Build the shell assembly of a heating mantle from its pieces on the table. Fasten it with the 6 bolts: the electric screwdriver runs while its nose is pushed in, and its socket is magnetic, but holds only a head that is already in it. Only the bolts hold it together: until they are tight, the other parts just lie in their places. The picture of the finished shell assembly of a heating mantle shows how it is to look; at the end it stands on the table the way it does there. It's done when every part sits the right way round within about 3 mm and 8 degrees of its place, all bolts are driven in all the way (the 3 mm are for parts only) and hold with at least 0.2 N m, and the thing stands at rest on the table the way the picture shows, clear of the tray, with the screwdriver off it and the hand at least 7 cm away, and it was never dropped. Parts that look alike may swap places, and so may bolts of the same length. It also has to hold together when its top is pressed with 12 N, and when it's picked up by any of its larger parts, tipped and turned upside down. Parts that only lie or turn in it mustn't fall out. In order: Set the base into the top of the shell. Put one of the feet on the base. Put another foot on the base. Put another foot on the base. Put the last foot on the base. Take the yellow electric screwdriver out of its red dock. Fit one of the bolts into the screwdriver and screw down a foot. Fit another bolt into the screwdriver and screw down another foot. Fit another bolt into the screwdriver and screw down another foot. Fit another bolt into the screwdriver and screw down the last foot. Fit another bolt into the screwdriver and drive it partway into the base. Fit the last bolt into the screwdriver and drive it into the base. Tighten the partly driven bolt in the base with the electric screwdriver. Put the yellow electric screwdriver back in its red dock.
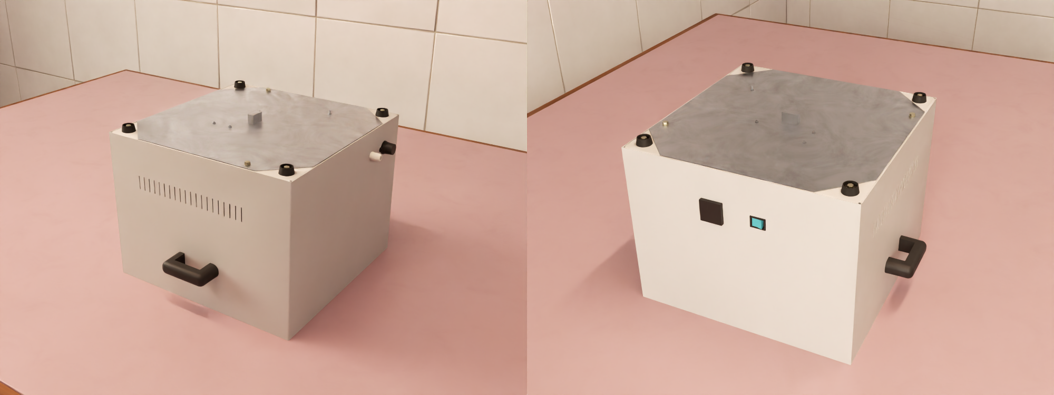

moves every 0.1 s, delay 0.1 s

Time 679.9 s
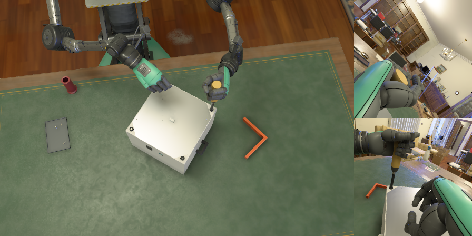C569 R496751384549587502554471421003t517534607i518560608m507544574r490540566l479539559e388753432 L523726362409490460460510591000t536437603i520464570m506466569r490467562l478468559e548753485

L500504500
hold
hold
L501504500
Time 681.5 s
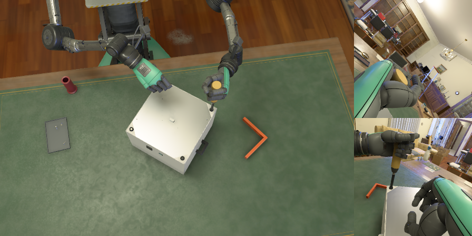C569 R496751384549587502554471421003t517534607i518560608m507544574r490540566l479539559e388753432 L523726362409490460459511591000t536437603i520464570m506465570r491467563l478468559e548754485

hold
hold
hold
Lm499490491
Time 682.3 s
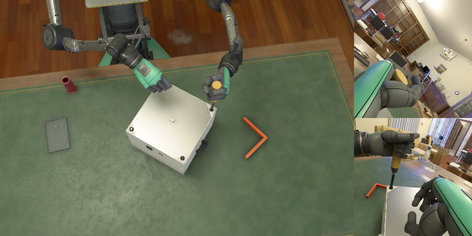C569 R496751384549587502554471421003t517534607i518560608m507544574r490540566l479539559e388753432 L523726362409490460460510591000t536437603i520464570m505466569r491467563l478468559e548753485

L503496501m500490491
L502494500
L501490500
L500487502
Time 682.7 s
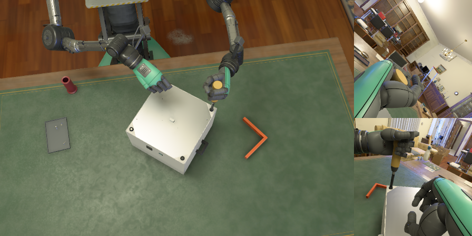C569 R496752383549587502554472421003t517534607i518560608m507544574r490540566l479539559e388753432 L524725362409489460459509591000t536437603i520464570m505466569r491467563l478468559e548753485

L499489502
L499491501
L499494500
hold
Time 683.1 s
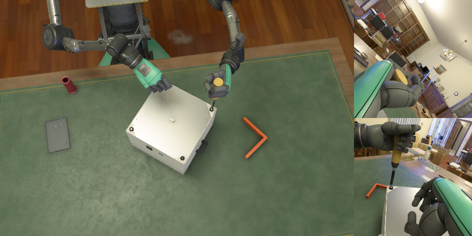C569 R496751384549587502554471421003t517534607i518560608m507544574r490540566l479539559e388753432 L524721363409489460459509591000t536437603i520464570m505466569r491467563l478468559e549751485

L500499501i500492486
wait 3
Li501492486
hold
hold
Lm501490491
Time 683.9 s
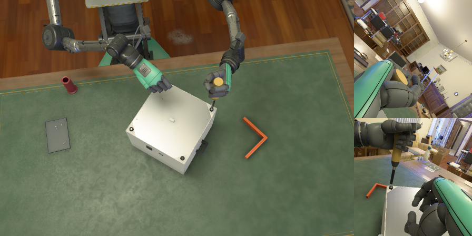C569 R496751384549587502554472421003t517534607i518560608m507544574r490540566l479539559e388753432 L524720362409489460459509591000t536437603i520464570m505466569r491467562l478468559e549751485

hold
hold
hold
hold
hold
Lm500490491
Li502492487
hold
hold
Lm499489491
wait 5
Li501492487
hold
hold
Ll500490490
hold
hold
hold
Lm500489491
hold
hold
hold
hold
Ll499491490
hold
hold
hold
Lm501490491
hold
hold
hold
hold
Ll500490490
L500496501m500489492
L500493501
L500487501
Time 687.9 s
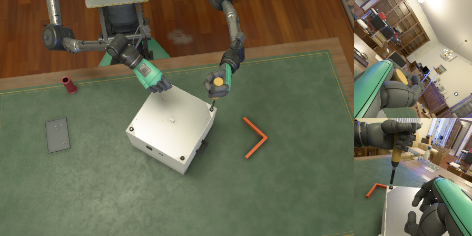C569 R496751384549587502554472421003t517534607i518560608m507544574r490540566l479539559e388753432 L524720363409489460459509591000t536437603i520464570m506465570r491467563l478468559e549750485

L500482501m499490491
L500483501r500492492
L499488500
L499493500l500491489
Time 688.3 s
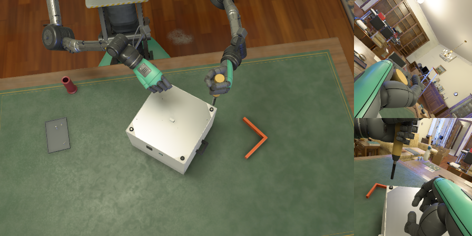C569 R496751384549587502554472421003t517534607i518560608m507544574r490540566l479539559e388753432 L524714363409489460459509591000t536437603i520464570m505466569r491467562l478468559e550747484

hold
hold
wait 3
B500498500
B500489500
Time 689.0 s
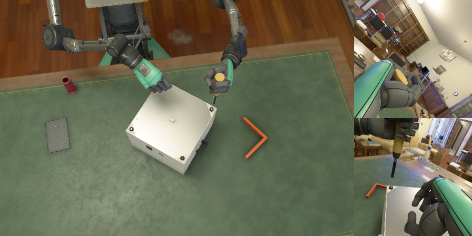C569 R496751384549587502554472421003t517534607i518560608m507544574r490540566l479539559e388753432 L524713362409489460459509591000t536437603i520464570m505466569r491467562l478468559e550747484

B500475500
B500460500
Lr499491493 B500450500
B500443500
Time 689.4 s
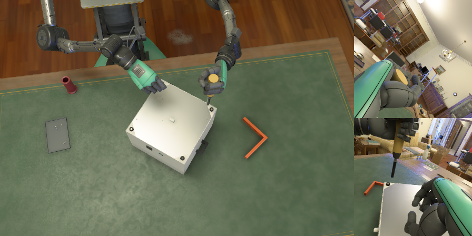C569 R485752382548588502554472421003t517534607i518560608m507544574r490540566l479539559e373753430 L513713361409489460459509591000t536437603i520464570m505466569r491467562l478468559e535747482

L498498500 B500442500
Lr500491493 B500444500
Li501492487m500489491 B500452500
Ll499491490 B500462500
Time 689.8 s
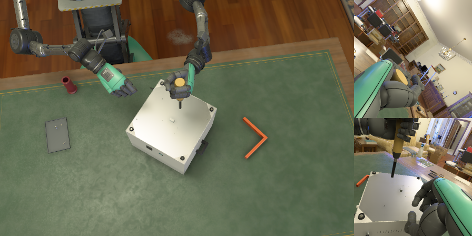C569 R460751378549587502554471421003t517534607i518560608m507544574r490540566l479539559e351753427 L488713357409489460459509591000t536437603i520464570m505466569r490467562l478468559e513747478

B500476500
hold
hold
hold
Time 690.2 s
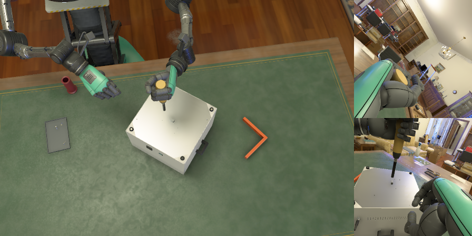C569 R451751377549587502554471421003t517534607i518560608m507544574r490540566l479539559e345753426 L479713356409489460459509591000t536437603i520464570m505466569r491467562l478468559e507747477

Ll500490490
hold
Lm501490491
hold
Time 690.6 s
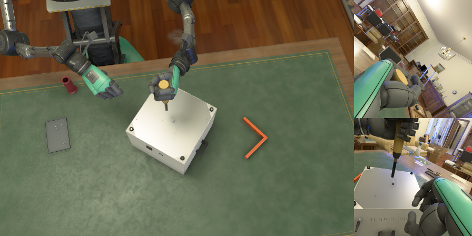C569 R452751377549587502554472421003t517534607i518560608m507544574r490540566l479539559e345753426 L480713356409489460459509591000t536437603i520464570m505466569r491467563l478468559e507747477

hold
hold
Lr500491493
hold
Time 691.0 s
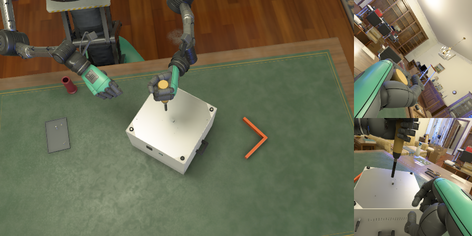C569 R453751377549587502554472421003t517534607i518560608m507544574r490540566l479539559e345753426 L481713356409489460459509591000t536437603i520464570m506466569r491467563l478468559e507747477

Lm500490491
hold
hold
Lm499490491
hold
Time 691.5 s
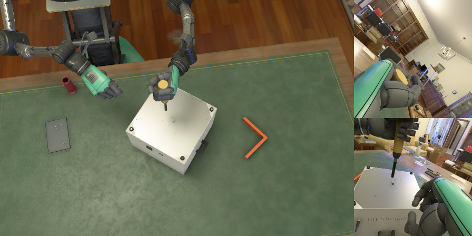C569 R452751377549587502554472421003t517534607i518560608m507544574r490540566l479539559e345753426 L480713356409489460459509591000t536437603i520464570m505466569r491467563l478468559e507747477

hold
hold
hold
hold
hold
Ll500491489
hold
hold
hold
hold
Lm500489492
hold
hold
hold
hold
Li501492486
hold
Lm500490491
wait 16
Ll500491490
R499499501
R498494502500501500500
R494487505501503500500
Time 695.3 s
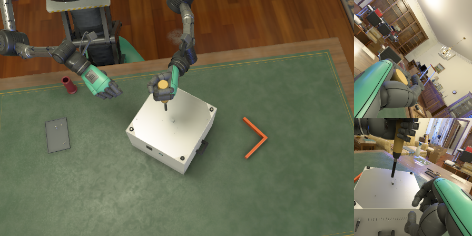C569 R452751377549587502554472421003t517534607i518560608m507544574r490540566l479539559e345753426 L480713356409489460459509591000t536437603i520464570m505466569r491467563l478468559e507747477

R484478514502509501500e489492495
R473472524503515502500e480486492
R466470529504518503500
R464471529505518503500
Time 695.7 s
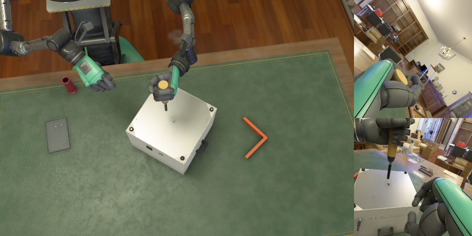C569 R444742383547588497542475413003t517534607i518560608m507544574r490540566l479539559e338749423 L481713356409489460459509591000t536437603i520464570m505466569r491467563l478468559e507747477

R460475524505518503500
R456480518505518503500
R451487510505518503500e481491498
R448493504505518504500
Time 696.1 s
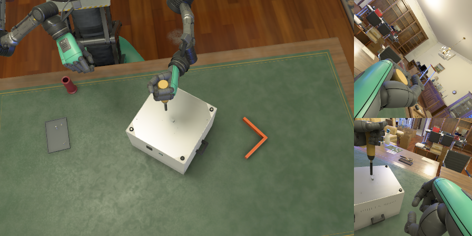C569 R427733392543590491518482403003t517534607i518560608m507544574r490540566l479539559e332746422 L481713356409489460459509591000t536437603i520464570m505466569r491467563l478468559e507747477

R447497501505518504500 Li501492487
R447501500505518503500e468488502
R448507498505519503500e457479504
R449512495505519503500e453474507
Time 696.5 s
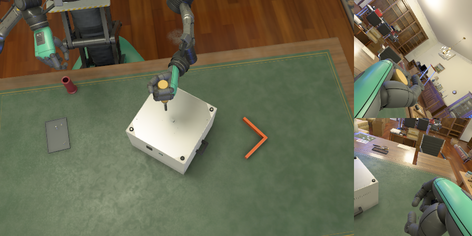C569 R405732391537592486493488401003t517534607i518560608m507544574r490540566l479539559e318742423 L481713356409489460459509591000t536437603i520464570m505466569r491467563l478468559e507747477

R453521493505518503500e455476511
R458529492505518503500e461481513
R467537491505518503500
R475543490505518503500e489507508
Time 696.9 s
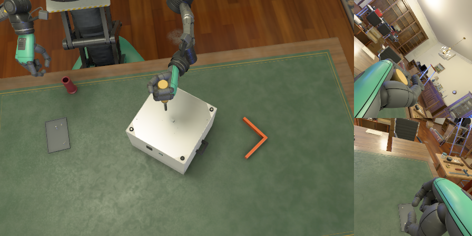C569 R386742388530594483467494406003t517534607i518560608m507544574r490540566l479539559e302736428 L480713356409489460459509591000t536437603i520464570m505466569r491467563l478468559e507747477

R483549490505518503500 Lr501491492
R488549490504519503500
R491550489504519503500
R491549488504518503500e512516499
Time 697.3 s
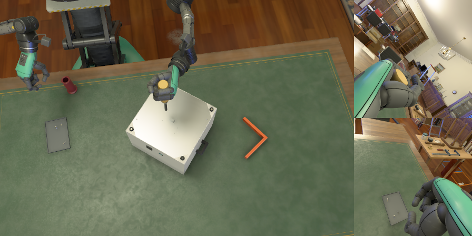C569 R379763383521596483443498418003t517534607i518560608m507544574r490540566l479539559e304743429 L480713356409489460459509591000t536437603i520464570m505466569r491467562l478468559e507747477

R491549488504518503500
R492549488504518503500 Lr500491492
R492550489504518502500
R491550489504518502500e517516500
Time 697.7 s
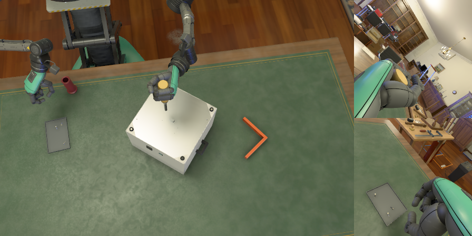C569 R376784378513598485424500435003t517534607i518560608m507544574r490540566l479539559e310750429 L480713356409489460459509591000t536437603i520464570m505466569r491467562l478468559e507747477

R491550489504519503500
R492550489504518503500 Lr499491493
R493546491504516502500
R494540493503514501500
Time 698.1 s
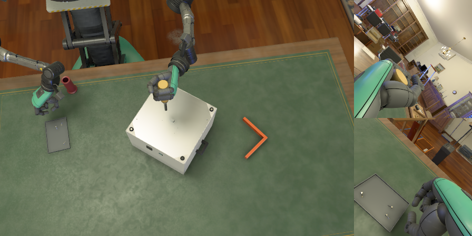C569 R372805373506599488409500458003t517534607i518560608m507544574r490540566l479539559e318757430 L480713356409489460459509591000t536437603i520464570m505466569r491467562l478468559e507747477

R496528496501509501500e513507500
R498518499500504501500
R499508500
hold
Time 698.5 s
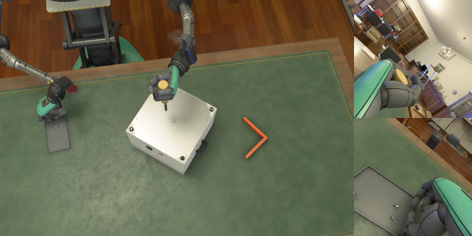C569 R371816371503599490405499468003t517534607i518560608m507544574r490540566l479539559e322760430 L480713356409489460459509591000t536437603i520464570m505466569r491467562l478468559e507747477

hold
hold
R500499500
hold
hold
hold
hold
hold
hold
hold
hold
Lr500491493
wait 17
Lm501490491
hold
hold
hold
Lm500490491
hold
hold
hold
Lm499490491
hold
Ll499490490
hold
hold
hold
hold
hold
hold
hold
hold
hold
hold
Li502492486m500489492
R501500497500501500500
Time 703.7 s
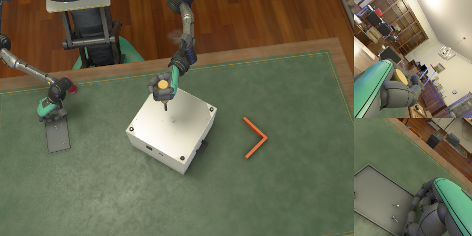C569 R371817371503599490405500468003t517534607i518560608m507544574r490540566l479539559e322760430 L480713356409489460459509591000t536437603i520464570m505466569r491467563l478468559e507747477

R502502493
R504505487500502500500 Ll500491490
R506508483
R505509485500502500500
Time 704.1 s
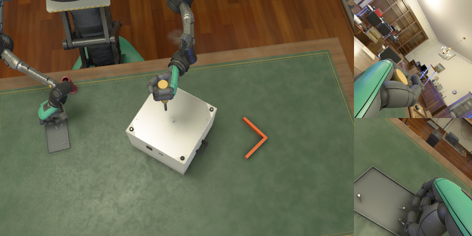C569 R372818367503599490405499470003t517534607i518560608m507544574r490540566l479539559e325760429 L480713356409489460459509591000t536437603i520464570m505465570r491467563l478468559e507747477

R503509490 Lr500491492
R501508495 Lm500490491
R500506498 Li501492486
Ll500491489
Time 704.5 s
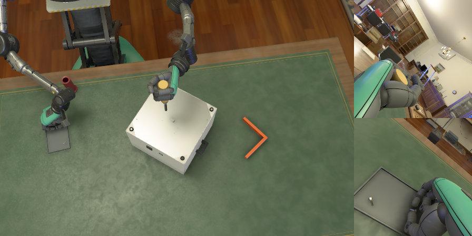C569 R373822363502600490404500471003t517534607i518560608m507544574r490540566l479539559e331760429 L480713356409489460459509591000t536437603i520464570m505465570r491467562l478468559e507747477

hold
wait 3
R499500500
R500501500
R500503500
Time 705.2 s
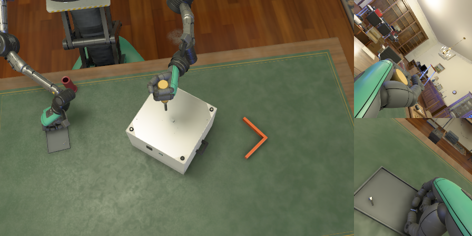C569 R373823363502599490404500471003t517534607i518560608m507544574r490540566l479539559e331760429 L480713356409489460459509591000t536437603i520464570m505466569r491467562l478468559e507747477

R500503500
R500499501
Ri500501500
Lr500491493
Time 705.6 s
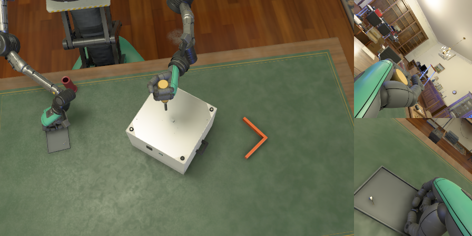C569 R373823363502599490404500471003t517534606i518560608m507544574r490540566l479539559e331760429 L480713356409489460459509591000t536437603i520464570m505466569r491467562l478468559e507747477

R499500500
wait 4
Rt500502499i500497499m500500499r500500499l500500499
Rt500504498i500496498m500500497r500500497l501500497 Li501492487
hold
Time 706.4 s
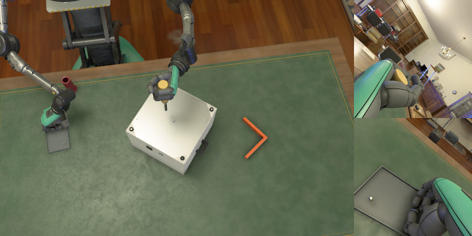C569 R373823363502599490404500471000t517536606i518558607m507544573r490540565l479539558e331760429 L480713356409489460459509591000t536437603i520464570m505466569r491467562l478468559e507747477

Rm500500497r500500497
Ri500499500m500500497r500500497l500500498
Rm500500497l500500498
Rt500501500i500499500m500500497r500500497l500500498
Ri500499500m500500497l500501498
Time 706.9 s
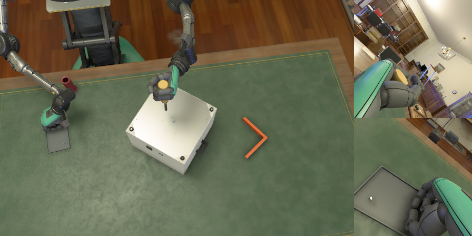C569 R373823363502599490404500471000t517538604i519556606m507544569r490540561l479539555e331760429 L480713356409489460459509591000t536437603i520464570m505466569r491467562l478468559e507747477

Rt500502500i500498500m500500497r500501498
Rt500497502i500502502m499500506r500500506l500499505 Ll500490490
hold
R500501500t500498501i500501501l500499505
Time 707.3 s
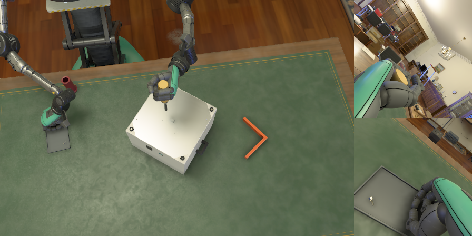C569 R373823363502599490404500471000t518539605i519555607m507544567r491541560l479540554e331760429 L480713356409489460459509591000t536437603i520464570m505466569r491467562l478468559e507747477

Rt500504500i500495500m500500503
Ri500495500
R500501501
Rt500503500i500497500
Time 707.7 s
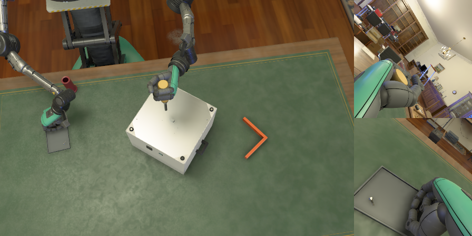C569 R373823363502599490404499471000t518540606i519554608m506543574r490540565l479539559e331760429 L480713356409489460459509591000t536437603i520464570m505466569r491467563l478468559e507747477

Rt500500499i500499499
Rt501502498i501497498m500500498r500500498l500501498
Rm500500497r500500497l501500497 Ll499491490
Rt500503499m500500497
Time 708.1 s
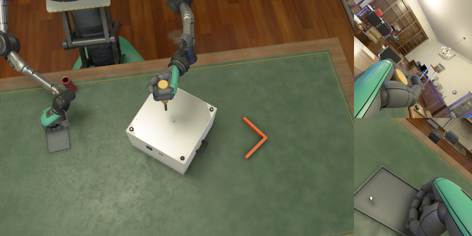C569 R373823363502599490404499471000t518540606i519553607m506543573r490540565l479539559e331760429 L480713356409489460459509591000t536437603i520464570m505466569r491467563l478468559e507747477

Ri500497499m500500497r500500497l501500498
R500500500m500500497r500500497l500500498e504514509
R500496501t500502499m500500497l500500498
R499493501m500500497r499501497l500501498
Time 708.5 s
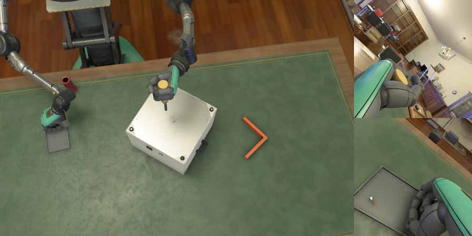C569 R373823363503599490404500471000t518540606i519553607m506543569r491540561l479539555e332764431 L480713356409489460459509591000t536437603i520464570m505466569r491467563l478468559e507747477

R499490500
R500491500m500501498
R500494501r500501499l500501499
Ll500491490
